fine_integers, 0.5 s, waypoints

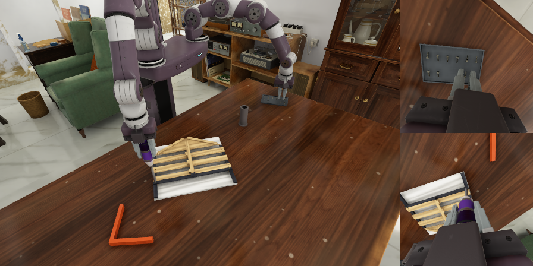R 309 -525 940, 1 0 -100, -81 -59 -1, 35. L 546 293 802, -1 17 -99, 99 12 1, 14. Base. Camera 753 -846 1423, -44 64 -63, 84 53 -5
30902,-52452,93971,-28017,14162,-170,3460,54570,29310,80162,-20027,-22619,-1843,1378,0,0,0

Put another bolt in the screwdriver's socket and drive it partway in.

30902,-52452,93771,-28024,14164,-168,0,54586,29361,80202,-20069,-22723,-1828,1378,8,16,7
